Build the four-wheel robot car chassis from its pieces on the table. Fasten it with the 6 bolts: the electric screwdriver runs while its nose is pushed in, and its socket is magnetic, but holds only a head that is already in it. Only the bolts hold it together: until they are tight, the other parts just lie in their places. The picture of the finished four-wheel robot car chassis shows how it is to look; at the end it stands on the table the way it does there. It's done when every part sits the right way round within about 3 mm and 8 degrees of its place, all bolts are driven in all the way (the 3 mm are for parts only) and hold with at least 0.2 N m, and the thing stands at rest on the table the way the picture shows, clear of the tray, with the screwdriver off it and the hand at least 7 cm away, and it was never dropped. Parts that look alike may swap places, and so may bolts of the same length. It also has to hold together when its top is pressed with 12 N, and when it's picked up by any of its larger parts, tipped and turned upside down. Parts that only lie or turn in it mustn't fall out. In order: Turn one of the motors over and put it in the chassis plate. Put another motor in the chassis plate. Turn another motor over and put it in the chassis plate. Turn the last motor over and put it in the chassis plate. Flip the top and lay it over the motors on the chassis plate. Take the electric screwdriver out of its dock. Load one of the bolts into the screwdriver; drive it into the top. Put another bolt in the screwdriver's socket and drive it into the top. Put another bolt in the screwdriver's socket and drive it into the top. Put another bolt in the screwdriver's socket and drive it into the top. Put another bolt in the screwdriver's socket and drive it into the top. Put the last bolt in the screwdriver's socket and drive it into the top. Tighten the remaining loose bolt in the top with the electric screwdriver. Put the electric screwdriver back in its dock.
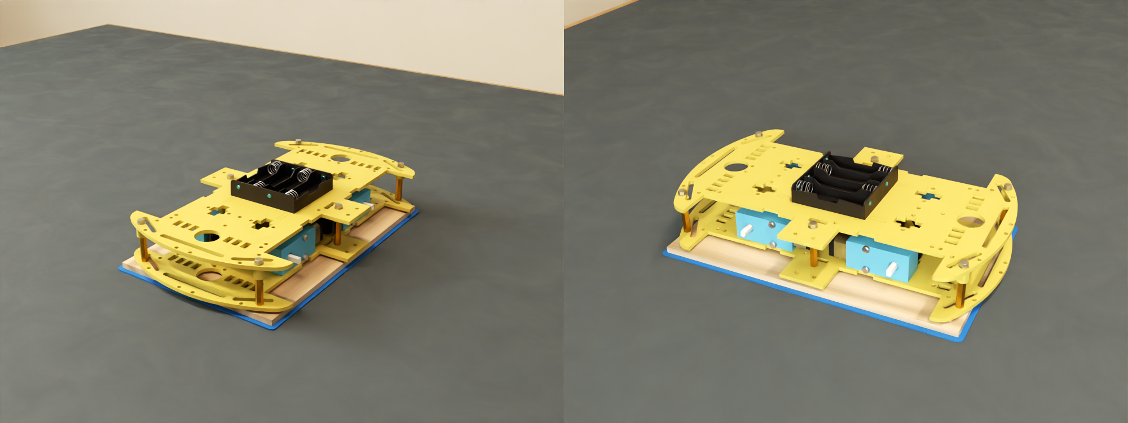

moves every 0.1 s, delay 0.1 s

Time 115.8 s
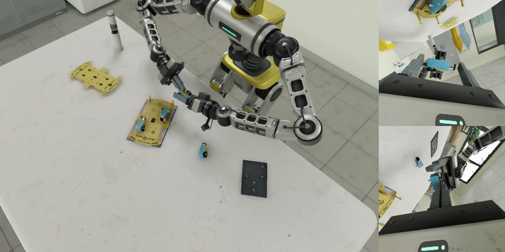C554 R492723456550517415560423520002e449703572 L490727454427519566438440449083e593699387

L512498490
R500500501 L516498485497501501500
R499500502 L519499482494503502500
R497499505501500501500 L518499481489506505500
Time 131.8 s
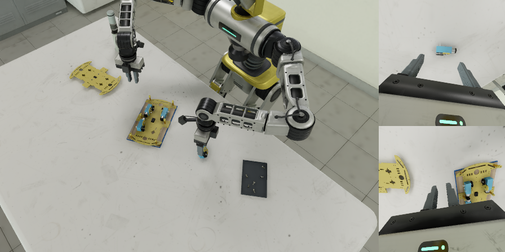C554 R435739489499600500595501470022e441669559 L512747406501600501535499594083e580686384

R483493523 L498513501500494500500
R489496516 L499511501
R494498508 L499507501
L500503500
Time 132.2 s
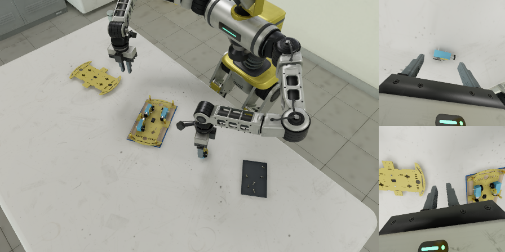C554 R427736500499600500595500470022e444670570 L511753407501600502524498597083e578689385

hold
hold
hold
hold
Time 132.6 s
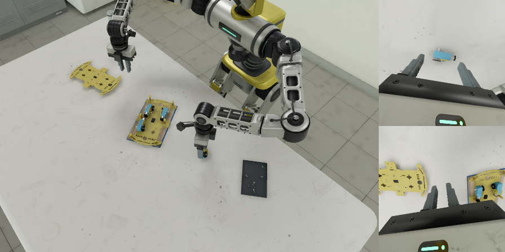C554 R427736500499600500595501470022e444670569 L511754407501600502524498597083e579689385

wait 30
L500500500500500500494
L500504501
L500508503500499500492
L500514504
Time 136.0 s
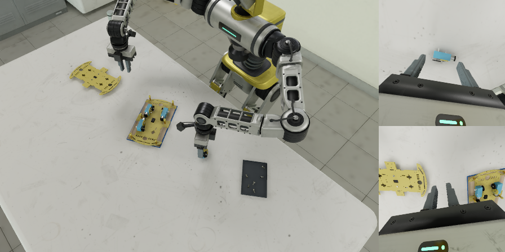C554 R427736500499600500595501470022e444670569 L511755408501600502524498597074e578689385

L499517504
L500517504
L502515504
L501511502e499501500
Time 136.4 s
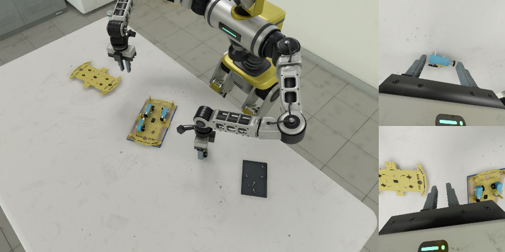C554 R427736500499600500595501470022e444670569 L511762409501600502523498597074e577692385

Re501496500 L501508501
L500504500
hold
hold
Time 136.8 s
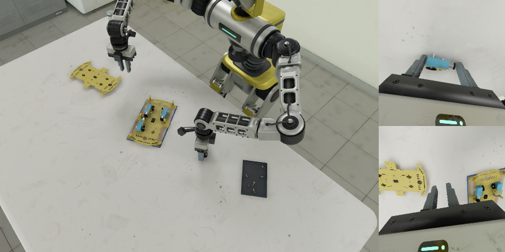C554 R427735500499600500595501470022e444669569 L511764410501600502524498597074e577693385

hold
hold
L500500500500500500460
L500500500500500500460
L500500500500500500460
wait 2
L500500500500500500460
L500500500500500500490
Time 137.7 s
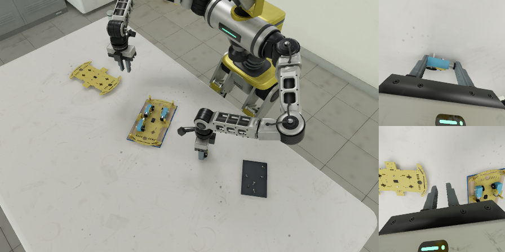C554 R427736500499600500595501470022e444669569 L511764410501600502524498597063e577693385

L500500500500500500490
L500500500500500500490
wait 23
R502500499498500499504 L500498500
R505499495495499498500 L500495500
R511499489490497497500 L500489500
R518498482484496496500 L500481500
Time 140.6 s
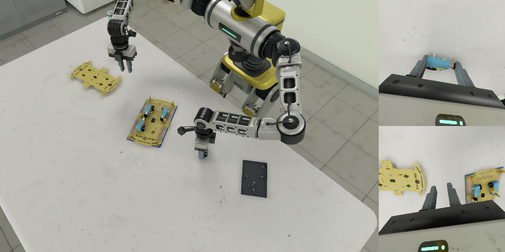C554 R428735498501600495596497471026e445669570 L511763410501600502524498597063e577693385

R525497475478494495500 L500474500
R531495470473493493500 L500468500
R534494469470492492504 L498467501502498500500
R535493470469492491500 L496470503505496501500
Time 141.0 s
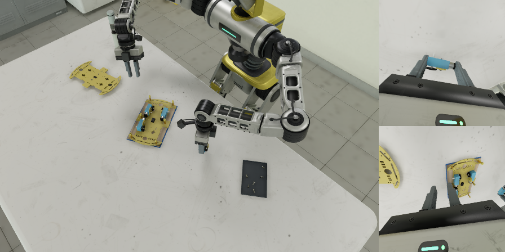C554 R440734487511592462597482484026e447674577 L511751410500600502523498597063e578689385

R535493471468492491500 L492476507509493501500
R535492471468492492500e505511510 L488482512515489502500
R534490471469492492500 L485487516519486504500
R533490473470493492500 L484492518522484505500
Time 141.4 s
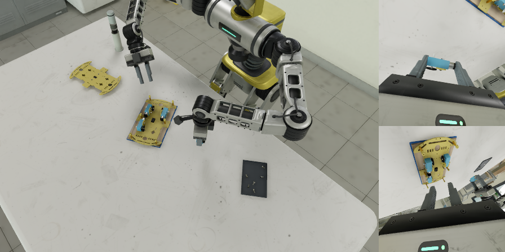C554 R456730473529559425594468511030e450680583 L506741415495597522508478597063e579686384

R532490475471493492500 L483494520523483505500
R531490475473493493500 L482493521524482505500
R530491474475494494500 L481493521524481505500
R526493474480496495500 L481492520525481505500
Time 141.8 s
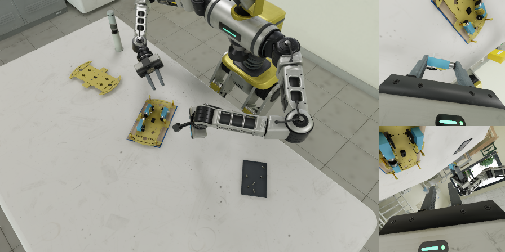C554 R470726462541523412589467533030e449693579 L499738424479583551486446583063e582692385

R520495476485497496500 L480491520526481505500
R514497480491498498500 L480490519526480506500
R509500484496499499500 L480490518525480506500
R505500491 L481490516525481506500
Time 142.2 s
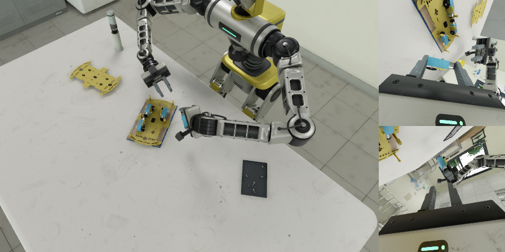C554 R476725453545509411586470540030e449703573 L491735431459561568473421554063e585697386

L481489515526481505500
R500500500 L480489515526481505500
L480489514525481505500
L482490512522483505500
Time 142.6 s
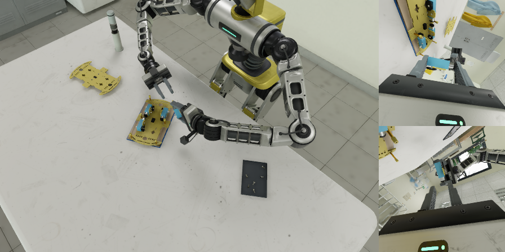C554 R476725452545508411586470540030e449704571 L483730438436530571469406512063e589706389

L486491509519485504500
L490494506513490503500
L494497504508494502500
L497499503504497501500
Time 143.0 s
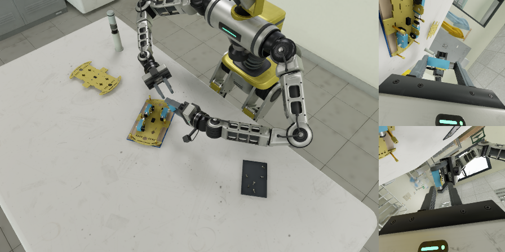C554 R476725452545508411586470540030e449704571 L477727442422509561474405481063e591716394

hold
hold
L500500500
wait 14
R501500498500500500492
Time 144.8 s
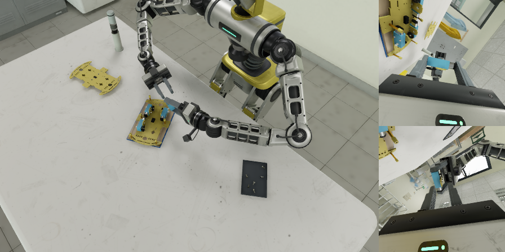C554 R476725452545508411586470540030e449704571 L477727442421508561475405480063e591717394

R503501494501499501500
R505501490
R507501486501499501500
R507502486502499500500
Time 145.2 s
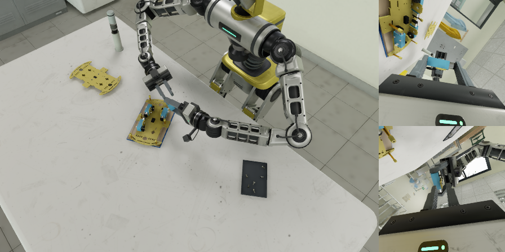C554 R478725448546510412586470541022e447705567 L477727442421508561475405480063e591717394

R505502490
R503501494
hold
hold
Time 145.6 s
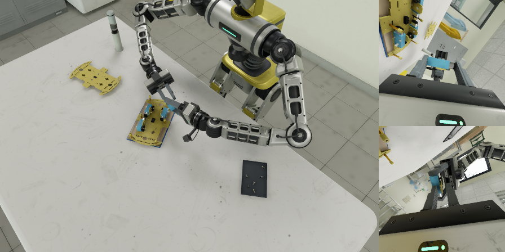C554 R480726445546511412586469541022e446705563 L477727442421508561475405480063e591717394

hold
hold
R500500500500500500478
hold
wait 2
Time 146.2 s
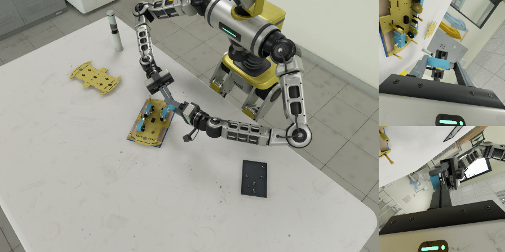C554 R480726445546511412586469541002e446705563 L477727442421508561475405480063e591717394

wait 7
L499500500500500500521
hold
hold
hold
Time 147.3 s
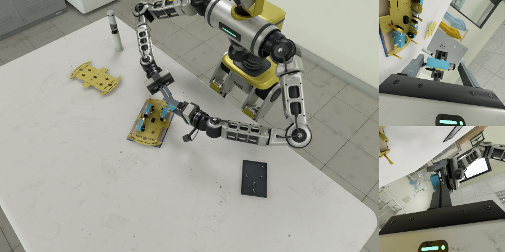C554 R480726445546511412586469541002e446705563 L477727442421508561475405480084e591717394

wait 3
L501500500
L503500499
L507499495
L512498490
L517498486497501501500
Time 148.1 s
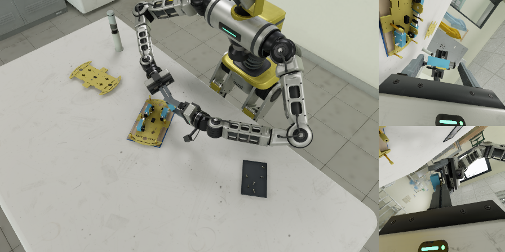C554 R480726445546511412586469541002e446705563 L478727441421508561475405480084e592717394

R499499502 L520499484494502502500
R497499505499499501500 L520500483488504503500
R495499509499497503500 L519501483482506505500
R494501510498494506500 L515502484476508506500
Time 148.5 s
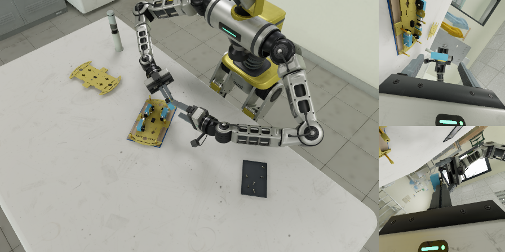C554 R479725446547511412586470542002e446704564 L486726435423512562477403490084e600713394

R494502509497491510500 L512504485472509507500
R495503505495486515500e494490491 L511505486471510508500
R496505500493481520500 L511505485470510508500
R497507497493479522500 L511505484470510507500e504483495
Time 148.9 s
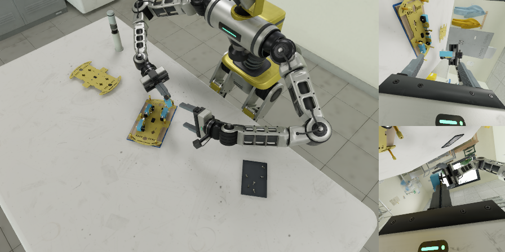C554 R477726449559516421581489558002e444700562 L493728427429531563491407536084e604705391

R497508496493479523500 L511504485470510507500
R497507496493479523500 L511503485471511507500
R496507496493478523500 L512504484472512507500
R495508497492478523500 L512504483473515507500
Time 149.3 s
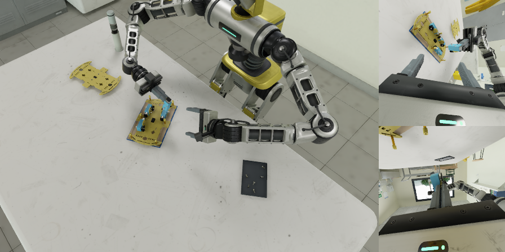C554 R475729448572530437561516578002e442698553 L497730421434548557507428569084e605700390

R495509497492479523500 L512504483474517505500
R495508497492479523500 L512503484475519504500
R494508496493479524500 L513502485476521503500
R494508496493479524500e499484474 L513503485477523503500
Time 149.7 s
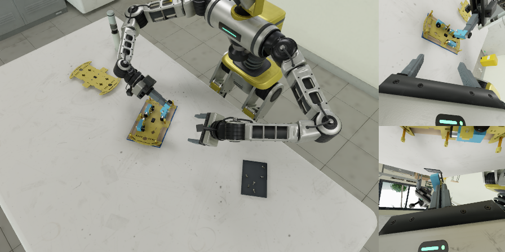C554 R473733447576550457523541588002e441695541 L502731414442564551532461586084e606698389

R493508496493478523500 L511503484477523503500
R492508495493478523500 L511503483477522502500
R492507495492479523500 L512503483477522502500
R491508495492479523500 L513504483477523502500
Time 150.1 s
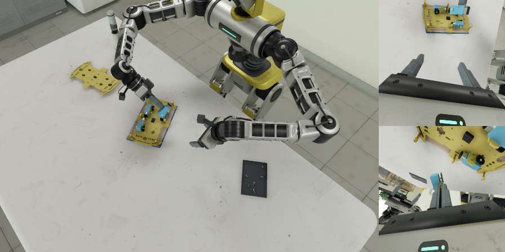C554 R469737445563574476473550582002e441688529 L507732406456579542565496576084e603696388

R491508495492479523500 L513503483478524502500
R491507494493478523500 L513502483481525501500e497493498
R491507494493478523500 L513502483483526499500
R490506493493479523500 L513502483485528497500
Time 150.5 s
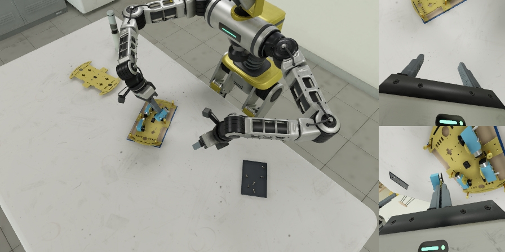C554 R466740443544588484437543565002e442684524 L512733399465588531585516550084e603694387

R491507493492480522500 L513503485486529495500
R492509495493483519500e502490495 L513503484487529495500
R494513497495486515500 L513502484487529495500
R496518497497491510500 L513501484487530495500
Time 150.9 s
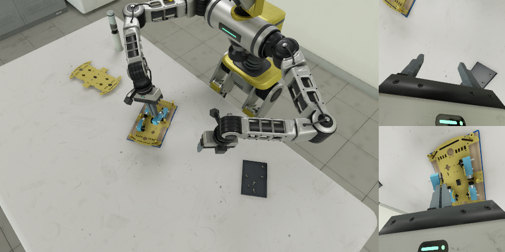C554 R462743440518597483411523538002e443680520 L518734392482596523598517507084e599693386

R497522498498495505500 L513500483487530495500
R498522499499498502500 L512501484488527495500
R499519500 L510502486489524496500
R500512500 L507502489491519497500
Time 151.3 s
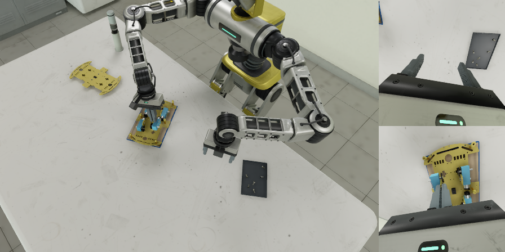C554 R460752439510598482405515529002e443682519 L523735385495600509592508462084e596692386

L505500491494513498500
L503500495497508498500
hold
L500500500
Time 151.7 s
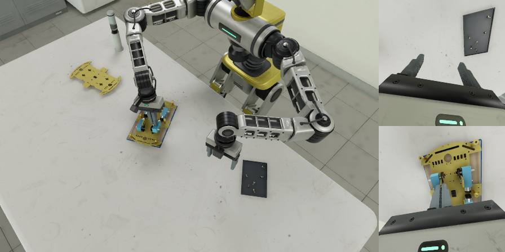C554 R460755439510598482405515529002e444684519 L525735381500600500582500443084e596692386

R500500500
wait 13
R500501500
R501504499
R502507499
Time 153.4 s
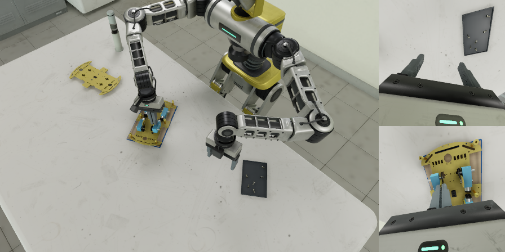C554 R461755439510598482405515529002e444685518 L525735381500600500582500443084e596692386

R502506500499500501500
R501504501
R499502501500500500500
hold
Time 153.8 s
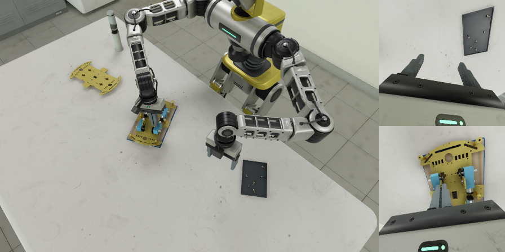C554 R461757439509598481405514529002e444685518 L525735381500600500582500442084e596692386

R498501501
R499501501501500502500
R500501501501500504500
R502501502502500506500
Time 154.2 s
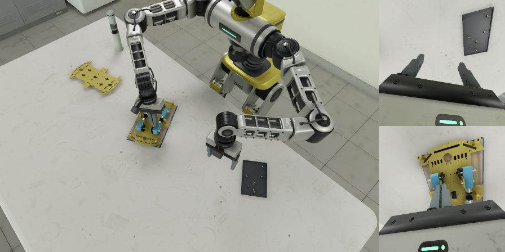C554 R461757439509598481405514529002e444685518 L525735381500600500582500442084e596692386

R503502503503501506500
R503501502504501505500
R502502502507500502500
R501502502509500500500
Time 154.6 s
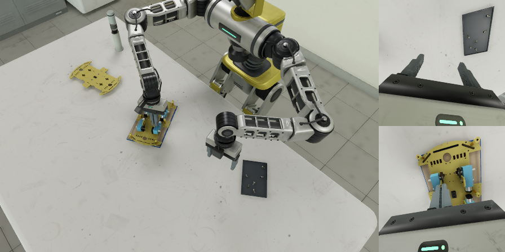C554 R461758439499599485405504530002e445683514 L525735381500600500582500443084e596692386

R501503501509500500500
R501503501508500500500
R501503500506500499500
R501503500504500499500
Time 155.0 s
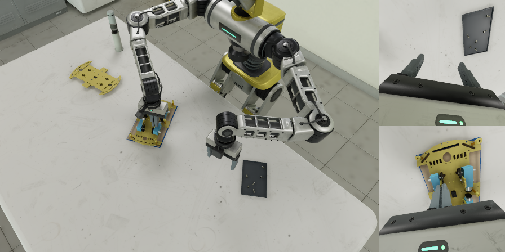C554 R461758439499600496405500530002e448683509 L525735381500600500582500443084e596692386

hold
hold
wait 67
R501501500501500499520
hold
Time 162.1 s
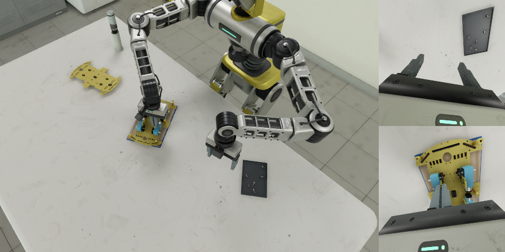C554 R461758439499600498405500531002e448683508 L525735381500600500582500442084e596692386

hold
hold
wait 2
R500499500
R500498500
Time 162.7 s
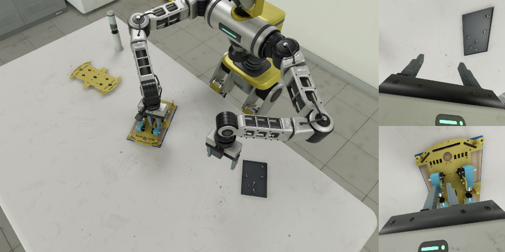C554 R461758439500600498405501531022e448684508 L525735381500600500582500442084e596692386

R500495500
R500490500
R498485502500501500509
R496481504500503501500
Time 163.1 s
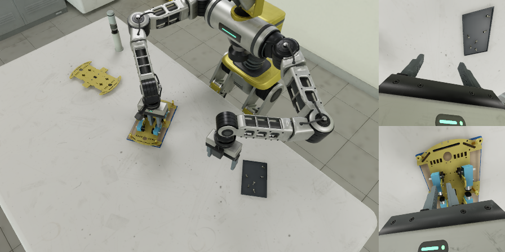C554 R462756439500600499405501531022e448682508 L525735381500600500582500442084e596692386

R492481509499507502511
R485484517499513503500
R477489525499520503511
R469494531499526505500
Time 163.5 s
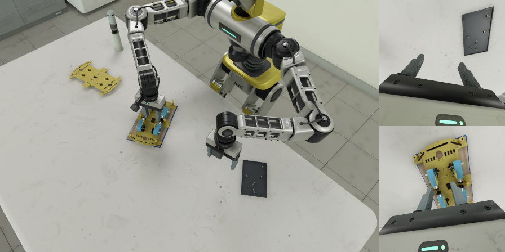C554 R458748443497600498409499541042e446678513 L525735381500600500582500442084e596692386

R463498536498529506511e488490536
R460498537498530506500
R459499538498531506511
R461500539498531506500
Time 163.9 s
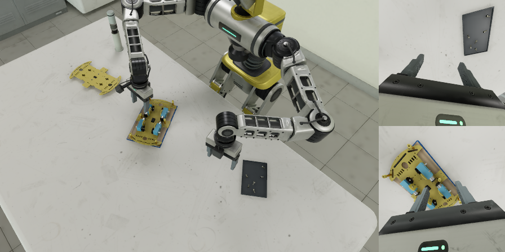C554 R441746460487599498438494578075e440673532 L525735381500600500582500442084e596691386

R461500540498531506511
R461499540498531506500
R461498540498531506511
R461498541499531506500
